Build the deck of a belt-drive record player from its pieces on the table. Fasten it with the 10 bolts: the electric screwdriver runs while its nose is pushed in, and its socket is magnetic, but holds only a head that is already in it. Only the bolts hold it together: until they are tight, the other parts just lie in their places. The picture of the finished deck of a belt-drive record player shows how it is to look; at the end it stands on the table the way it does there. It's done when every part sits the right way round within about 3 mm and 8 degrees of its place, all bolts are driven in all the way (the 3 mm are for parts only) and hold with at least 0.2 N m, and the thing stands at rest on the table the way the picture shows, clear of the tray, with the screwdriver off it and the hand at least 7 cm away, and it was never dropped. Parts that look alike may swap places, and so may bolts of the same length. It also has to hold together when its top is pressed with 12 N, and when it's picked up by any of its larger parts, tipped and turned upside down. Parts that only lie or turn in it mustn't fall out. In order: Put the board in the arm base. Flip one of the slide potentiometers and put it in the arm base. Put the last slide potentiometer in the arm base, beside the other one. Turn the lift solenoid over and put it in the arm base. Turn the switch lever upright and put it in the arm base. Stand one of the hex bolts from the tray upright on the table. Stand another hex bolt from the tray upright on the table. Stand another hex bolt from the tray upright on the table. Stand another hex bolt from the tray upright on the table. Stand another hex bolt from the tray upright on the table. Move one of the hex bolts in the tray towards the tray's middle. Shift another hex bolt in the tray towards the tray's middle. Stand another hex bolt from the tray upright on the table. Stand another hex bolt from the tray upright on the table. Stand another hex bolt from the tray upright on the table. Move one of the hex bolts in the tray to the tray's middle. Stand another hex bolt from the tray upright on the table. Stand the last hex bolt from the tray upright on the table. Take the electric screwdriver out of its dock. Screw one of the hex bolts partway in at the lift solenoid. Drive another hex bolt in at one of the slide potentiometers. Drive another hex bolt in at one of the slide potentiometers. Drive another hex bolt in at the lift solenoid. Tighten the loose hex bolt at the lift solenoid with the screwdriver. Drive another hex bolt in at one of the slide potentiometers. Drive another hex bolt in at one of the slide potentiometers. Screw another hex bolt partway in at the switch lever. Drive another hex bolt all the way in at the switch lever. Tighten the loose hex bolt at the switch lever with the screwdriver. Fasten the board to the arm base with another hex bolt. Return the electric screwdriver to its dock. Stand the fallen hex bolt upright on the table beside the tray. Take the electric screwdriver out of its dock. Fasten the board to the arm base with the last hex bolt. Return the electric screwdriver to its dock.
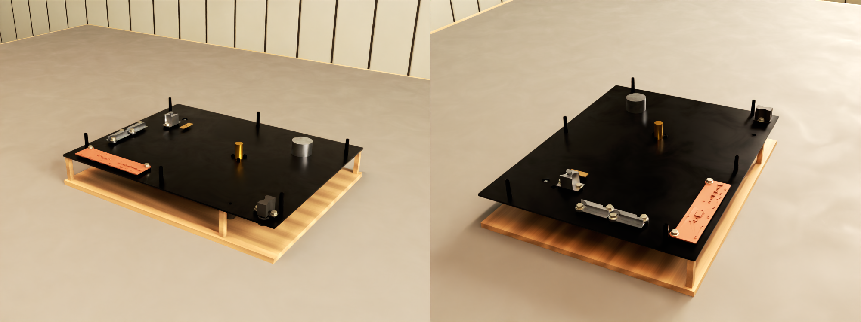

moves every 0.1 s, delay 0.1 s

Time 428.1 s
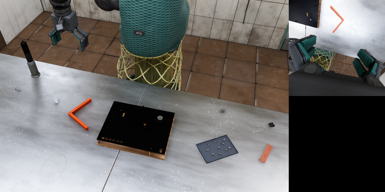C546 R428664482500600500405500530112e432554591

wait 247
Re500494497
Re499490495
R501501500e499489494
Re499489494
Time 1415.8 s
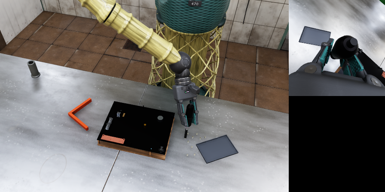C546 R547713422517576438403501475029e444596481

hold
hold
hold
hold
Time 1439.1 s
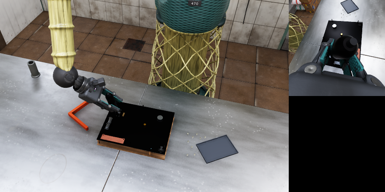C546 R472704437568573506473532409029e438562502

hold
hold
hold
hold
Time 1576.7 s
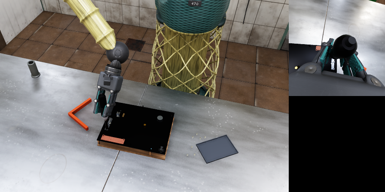C546 R462702427473576441410502544029e412576521

R501501500
hold
R501499500
hold
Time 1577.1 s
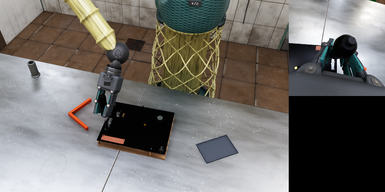C546 R462702427473576441410502544029e412577520

hold
hold
hold
hold
hold
hold
R501500500
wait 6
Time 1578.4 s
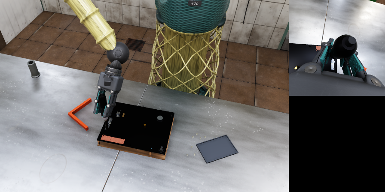C546 R462702427473576441410502544029e412576520

hold
hold
R500500501
hold
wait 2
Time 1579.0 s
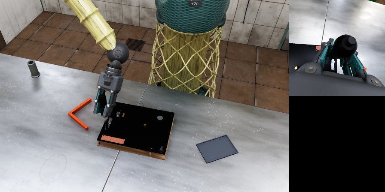C546 R462702428473576441410502544029e412577521

R500501500
R500501499
hold
R501500498
R501501499
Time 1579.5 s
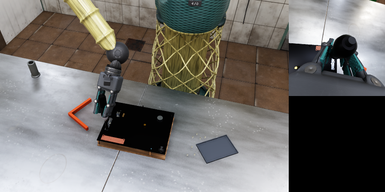C546 R462703427473576441410502544029e412577520

R502501500
R502501501
hold
R501501501
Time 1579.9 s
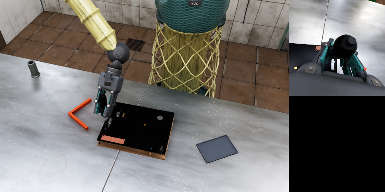C546 R462703427472576441410501544029e413576520

R500501501
R499501501
R499501500
hold
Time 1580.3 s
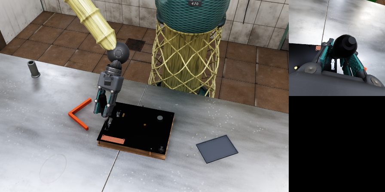C546 R462703428473576441410502544029e412577520

R501502500
R501503500
R500504500
R500504499
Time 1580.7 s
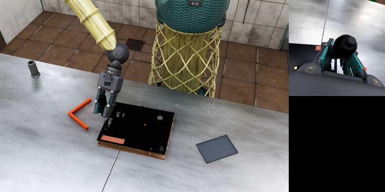C546 R462703428472576441410502544029e412577520

hold
hold
hold
hold
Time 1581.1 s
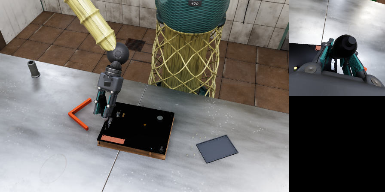C546 R462703427473576441410502544029e413577520

hold
hold
hold
hold
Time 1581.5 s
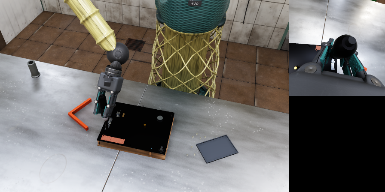C546 R462703427473576441410502544029e412577520

hold
hold
hold
hold
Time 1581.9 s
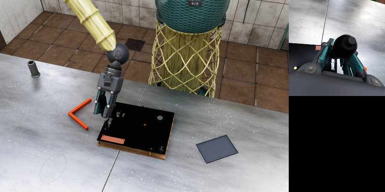C546 R462703427473576441410502544029e413577520

hold
hold
hold
hold
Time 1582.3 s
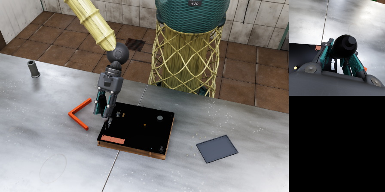C546 R462703427473576441410502544029e412577520

hold
R501502500
R501503500
hold
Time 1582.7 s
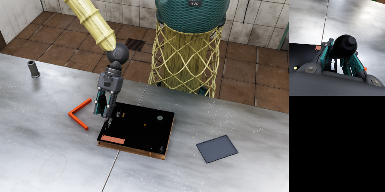C546 R462703427473576441410502544029e413577520

hold
hold
hold
hold
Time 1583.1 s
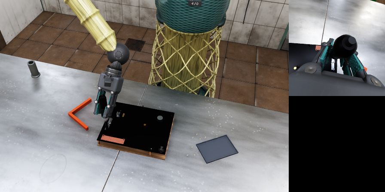C546 R462704427472576441410502544029e413577519

hold
R500503500
hold
hold
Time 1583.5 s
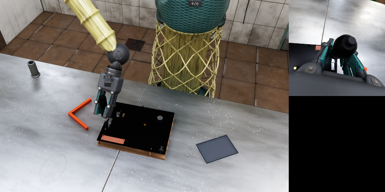C546 R462704427472576441410502544029e413577519

hold
hold
hold
hold
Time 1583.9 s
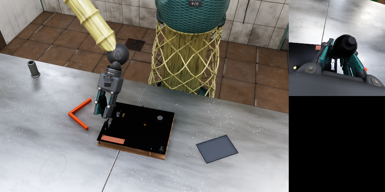C546 R462704427473576441410502543029e412577520

hold
R500503500
hold
hold
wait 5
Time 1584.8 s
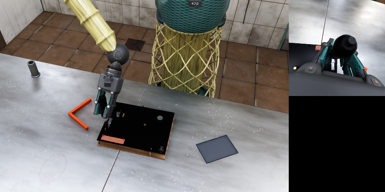C546 R462704427473576441410502544029e412577519

hold
Re586426456
hold
R501501499
R501500498
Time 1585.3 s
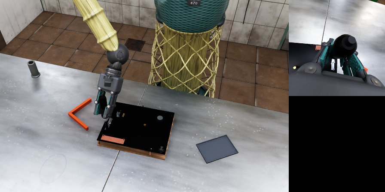C546 R462704428474576440410502543029e425565512

R501497499501501501500
R502498499501500502500
R505500497503500504500
R510499495504500508500
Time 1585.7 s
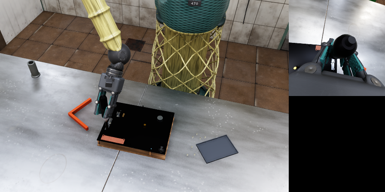C546 R463703427471577443410499544029e438556507

R513499495505500511500
R513500495505500511500
R512500495505500509500
R511501495505500509500
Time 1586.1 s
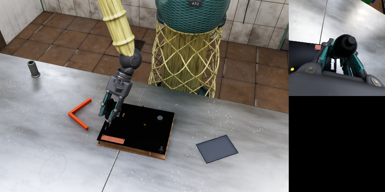C546 R468704424459576449412481543029e456552497

R511501495505500509500
R509499496503500507500
R504496498e509499498
R501494500
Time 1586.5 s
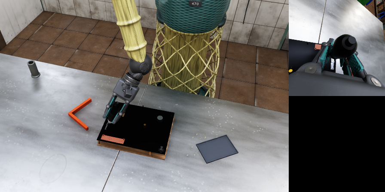C546 R471705422451573453414469542029e473551489

hold
hold
hold
hold
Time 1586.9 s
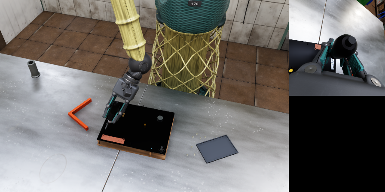C546 R471704422451574453414470542029e472551490

hold
hold
hold
hold
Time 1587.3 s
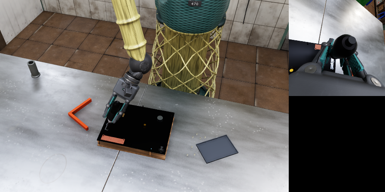C546 R471703422451573453414470542029e473551490

hold
hold
hold
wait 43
R500497501
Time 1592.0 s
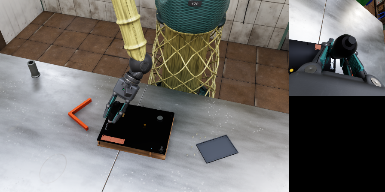C546 R471703422451573453414470542029e473551490

R497491502499500497500
R493483504497500493500
R489478506495500490500
R488477507494499489500
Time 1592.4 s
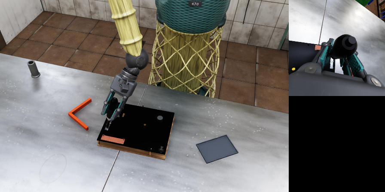C546 R469699423456575451413477543029e468548494

R498480504496498492500
R511482500498497497500
R528484498499494499500e507490505
R541486499499491499500
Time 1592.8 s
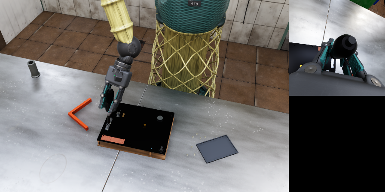C546 R470691424465576445409487540029e457543505

R547490501499490498500e510495498
R549495501499489497500
R550499499500489497500
R552501497500488498500e511505489
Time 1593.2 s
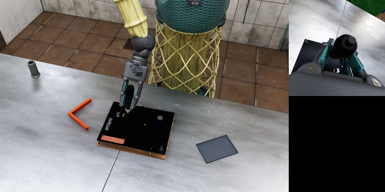C546 R490688424476576440404491526029e461540504

R552503498500488498500
R549505499499489497500
R548506499499489496500
R549508500500488497500
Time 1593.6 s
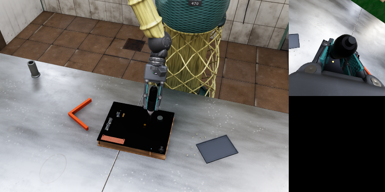C546 R512689423489576437401494510029e467543499

R549509500500488497500e510514484
R549510500500489497500
R548512500500489497500
R547514501500489497500e510521481
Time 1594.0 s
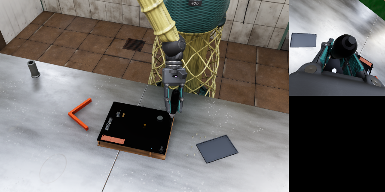C546 R533694423502577436400498494029e473548492

R544516501500489497500
R539518500500490498500
R530518499500493498500
R521517500500495498500
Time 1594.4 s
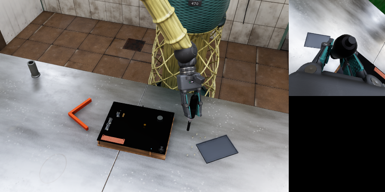C546 R551701423514577437402500479029e478556484

R512514500
R505511500500498499500
R502506500
hold
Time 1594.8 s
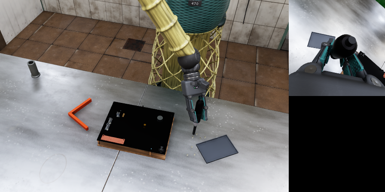C546 R555707422518576438403502475029e480563479

hold
hold
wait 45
R500500501
R499503501
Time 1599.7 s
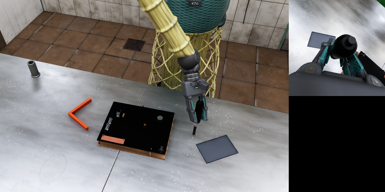C546 R555707423518576438403502475029e480564478

R499505501
R499506501e496508497
R500505501
R500504501
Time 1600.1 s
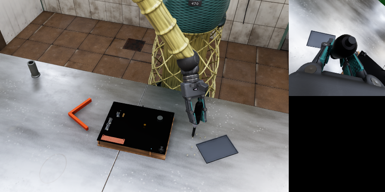C546 R555710423518576438403502475029e479566478

R500502500
R500502500
hold
hold
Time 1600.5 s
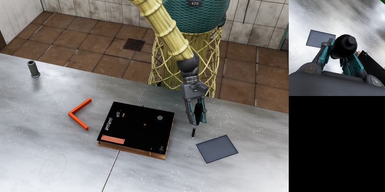C546 R555711423518576438403502475029e478568477

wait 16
R501500501
hold
hold
R500499500
